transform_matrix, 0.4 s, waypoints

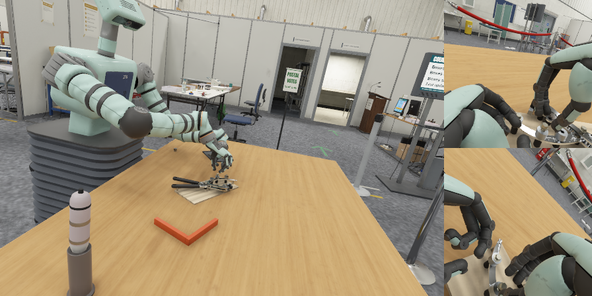R 578 -30 66, 0 1 -100, 99 -17 0, 14, tips 12 26 105, 20 52 106, 6 52 105. L 574 17 55, -22 -84 -50, -97 26 0, 5, tips 15 -27 90, 15 -52 92, 5 -36 62. Base. Camera 739 -945 449, -16 94 -30, 97 21 14
right matrix: 0.167 0.986 -0.003 0.578 0.986 -0.167 0.006 -0.030 0.005 -0.003 -1.000 0.066; gripper: 0.014; thumb: 0.012 0.026 0.105; index: 0.020 0.052 0.106; middle: 0.006 0.052 0.105
left matrix: -0.130 -0.967 -0.220 0.574 -0.483 0.255 -0.838 0.017 0.866 -0.003 -0.500 0.055; gripper: 0.005; thumb: 0.015 -0.027 0.090; index: 0.015 -0.052 0.092; middle: 0.005 -0.036 0.062
base: 0.000 0.000 0.000

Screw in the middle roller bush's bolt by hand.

right matrix: -0.254 0.967 -0.006 0.580 0.967 0.254 0.001 -0.031 0.003 -0.005 -1.000 0.066
left gripper: 0.004; middle: 0.005 -0.037 0.062
